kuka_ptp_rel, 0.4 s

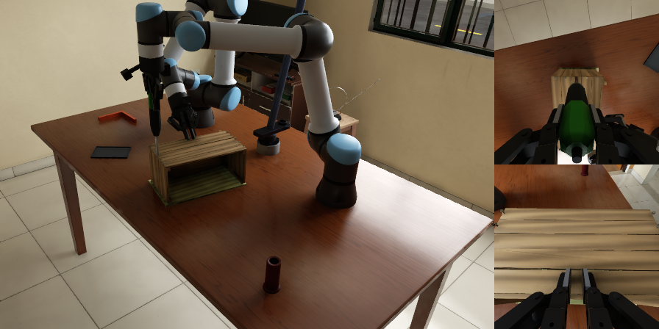R joints 15 -4 139 159 50 125, 390 -34 943, 14 70 -70, 98 -19 0, 14. L joints 28 19 67 86 90 17, 553 7 1118, 1 0 -100, -20 -98 0, 33. Camera 1223 1163 1638, -60 -63 -49, -74 67 4

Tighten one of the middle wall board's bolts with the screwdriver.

L: PTP_REL {A1 -0.02, A2 -0.05, A3 0.14, A4 0.09, A5 0.00, A6 -0.03}
L: GRIP(22.9)
